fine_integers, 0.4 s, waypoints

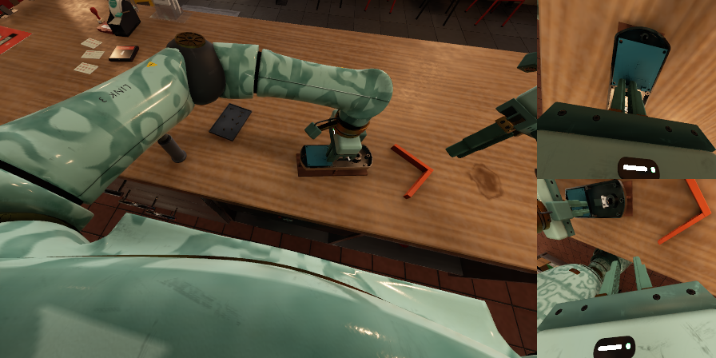R 436 -308 210, -17 37 -91, 38 -83 -41, 25. L 464 -98 70, 1 -1 -100, 97 22 0, 7. Base. Camera 160 13 507, 40 9 -91, 23 -97 0
43619,-30826,20996,-26628,-5865,1236,2454,46364,-9841,7044,19499,24454,-81,659,0,0,0

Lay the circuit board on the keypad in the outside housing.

43610,-30819,20981,-26626,-5865,1235,2454,46421,-9753,6107,19489,24453,-84,0,0,0,0
